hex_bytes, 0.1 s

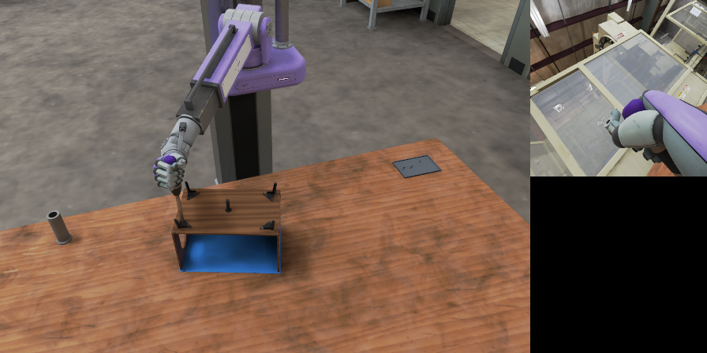R -212 670 817, 71 -14 -69, -69 -32 -65, 0, tips 36 66 101, 19 31 74, 6 29 74, -8 26 69, -20 27 68. Base. Camera 1031, -2 64 77, 100 3 0

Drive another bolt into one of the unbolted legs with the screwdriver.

7F67FB7FC800800800FFF800800800800800800800800800800800800800800800800800800
